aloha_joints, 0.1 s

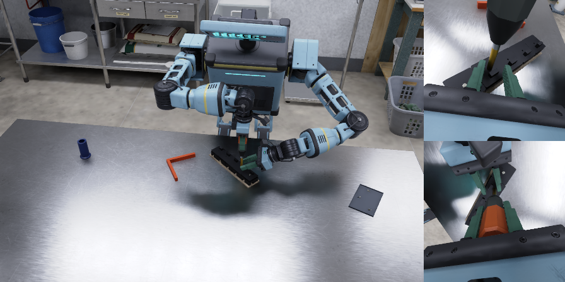R joints 120 11 -84 99 91 -95 -3, 444 19 168, 0 1 -100, 100 1 0, 33. L joints 79 46 -73 111 100 -38 132, 435 30 53, 1 -87 -50, -100 -1 0, 33. Torso joints 372. Base. Camera 1673 74 1133, -78 -11 -61, -14 99 0
[1.378, 0.795, -1.273, 1.946, 1.741, -0.661, 2.306, 0.30, 2.086, 0.197, -1.469, 1.729, 1.591, -1.659, -0.049, 0.30, 0.372, 0.000, 0.000, 0.000]

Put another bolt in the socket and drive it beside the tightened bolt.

[1.378, 0.795, -1.273, 1.945, 1.742, -0.661, 2.305, 0.30, 2.085, 0.191, -1.472, 1.726, 1.585, -1.657, -0.045, 0.00, 0.372, 0.000, 0.000, 0.000]
